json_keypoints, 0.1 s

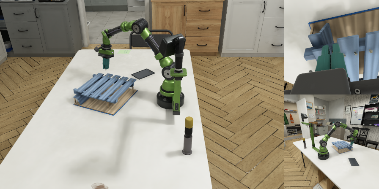R 433 -216 133, 8 19 -98, -92 40 0, 6. Camera 27 1501 971, 8 -85 -52, -100 -8 -3
{"arm": {"points": [423.2, -239.0, 250.2, 445.3, -221.4, 132.9, 421.4, -211.1, 132.8]}}

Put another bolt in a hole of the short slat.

{"arm": {"points": [439.6, -235.9, 238.5, 462.7, -204.8, 124.5, 444.1, -197.5, 124.5]}}
